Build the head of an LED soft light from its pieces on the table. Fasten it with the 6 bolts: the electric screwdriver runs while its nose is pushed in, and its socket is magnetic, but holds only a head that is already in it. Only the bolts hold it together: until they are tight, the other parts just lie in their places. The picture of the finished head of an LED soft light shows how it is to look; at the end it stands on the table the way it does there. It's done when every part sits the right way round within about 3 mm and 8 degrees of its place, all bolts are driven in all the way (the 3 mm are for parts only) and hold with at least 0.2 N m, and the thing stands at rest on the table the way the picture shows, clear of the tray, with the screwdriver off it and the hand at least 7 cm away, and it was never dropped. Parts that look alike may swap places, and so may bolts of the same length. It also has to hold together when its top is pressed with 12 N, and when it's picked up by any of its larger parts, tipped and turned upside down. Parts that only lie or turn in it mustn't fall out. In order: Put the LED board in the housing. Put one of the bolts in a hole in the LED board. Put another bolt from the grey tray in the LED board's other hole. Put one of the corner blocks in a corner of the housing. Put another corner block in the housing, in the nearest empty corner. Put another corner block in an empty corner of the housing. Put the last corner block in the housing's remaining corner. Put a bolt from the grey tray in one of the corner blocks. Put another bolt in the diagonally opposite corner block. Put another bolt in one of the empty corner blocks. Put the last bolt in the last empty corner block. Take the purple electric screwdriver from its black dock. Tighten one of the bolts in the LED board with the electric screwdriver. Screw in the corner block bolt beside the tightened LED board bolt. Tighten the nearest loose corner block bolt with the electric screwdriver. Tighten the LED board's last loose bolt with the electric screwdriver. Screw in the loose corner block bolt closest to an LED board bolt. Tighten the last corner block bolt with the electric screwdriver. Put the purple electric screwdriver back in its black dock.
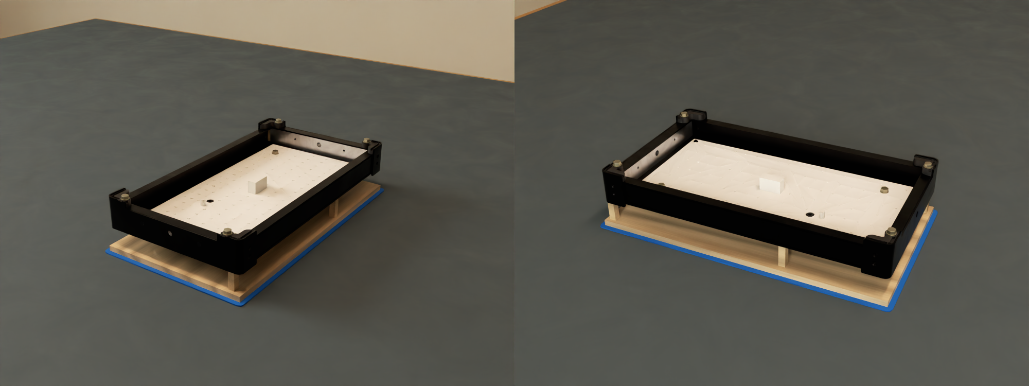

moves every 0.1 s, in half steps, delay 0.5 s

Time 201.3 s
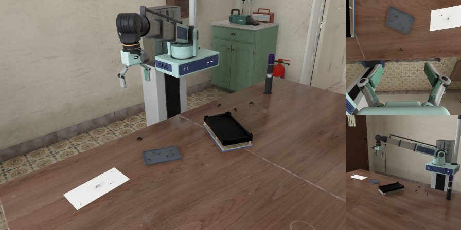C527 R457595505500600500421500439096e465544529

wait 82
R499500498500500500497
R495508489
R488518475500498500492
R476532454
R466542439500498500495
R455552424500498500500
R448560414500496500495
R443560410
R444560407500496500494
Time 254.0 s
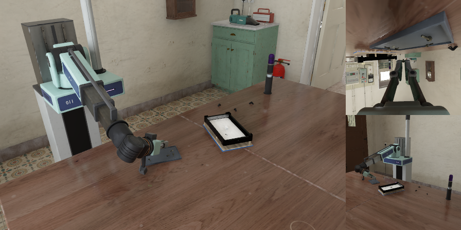C527 R486652488535550579408501540006e456615462

R620482529448434489500
R624490527448434485500
R626494526450434480500
R625494524452434474500
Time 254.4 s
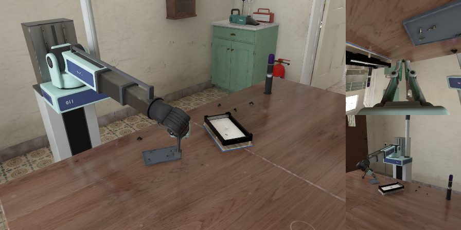C527 R506646493501574568400501501006e491600473

R624496522457434470500
R624500522460438468500
R620502522466442467500
R606500522472450469500
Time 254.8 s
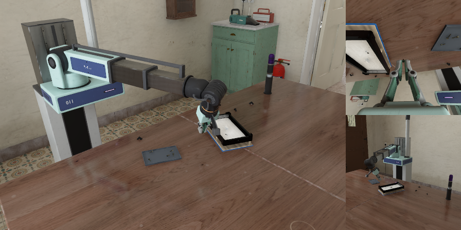C527 R530643498485593534410500457006e517589491

R582504518480460472500
R553514512489474481500
R525524506495486489500
hold
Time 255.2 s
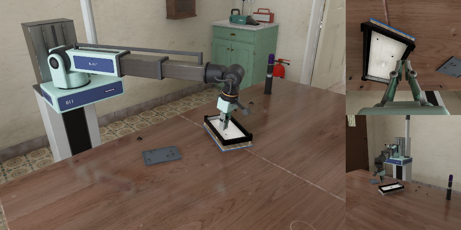C527 R549643501492599508429500429006e532586508

R501510502
hold
R500502500
hold
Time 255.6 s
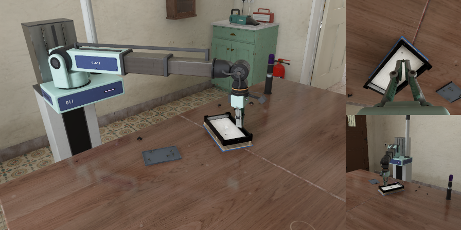C527 R563644504506600496447500415006e536587515

hold
hold
hold
hold
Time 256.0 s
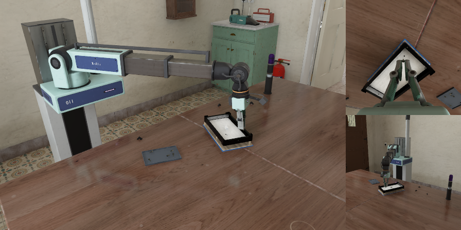C527 R563646505508600496448500414006e536589515

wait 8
R497510499
R496520500
R496528500
R497528499
R498524501
R500518500
R500512500
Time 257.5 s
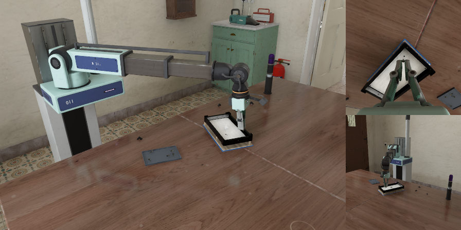C527 R563648504508600496448500414006e535590515

hold
R499504498
hold
hold
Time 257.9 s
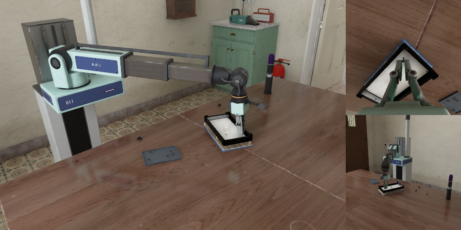C527 R563652505508600496448500414006e535594515

hold
hold
hold
hold
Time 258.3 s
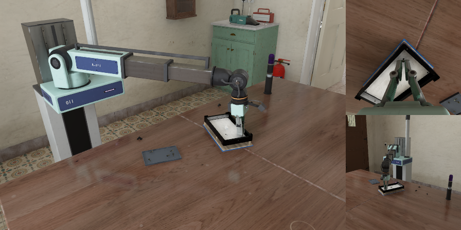C527 R563653504508600496448500414006e535595515

hold
R500502500499500503500
R500504500
R500506500499500503500
R500506500
R500506500
R500506500
R500506500
R500506500
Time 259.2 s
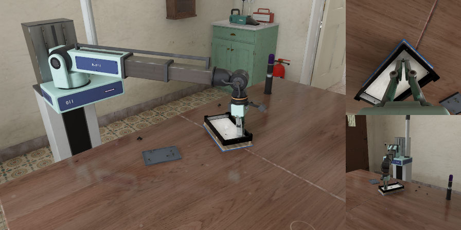C527 R563654504506600495448499414006e535595515

R500506500
R500506500
R500506500
R500506500
